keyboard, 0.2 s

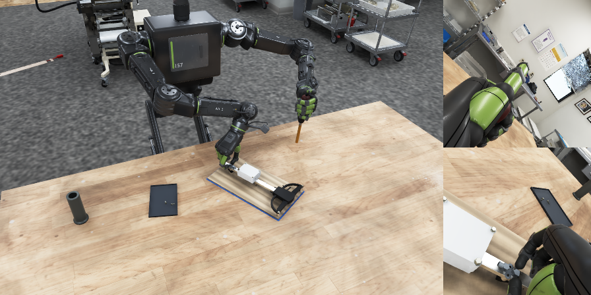R 35 882 1001, -2 100 -6, -68 -6 -73, 5, tips 18 32 106, 19 60 108, 6 45 65, -10 42 58, -22 41 52. L 242 613 1015, -80 -11 -59, -60 6 80, 0, tips 67 -95 79, 21 -45 81, 5 -38 75, -12 -37 74, -29 -51 78. Base. Camera 907, 0 62 79, 100 -1 0

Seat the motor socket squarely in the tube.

R> r10 x1 thumb 0 2 1 index -1 1 0 middle 0 -1 5 ring 0 -2 2 little 0 -1 4
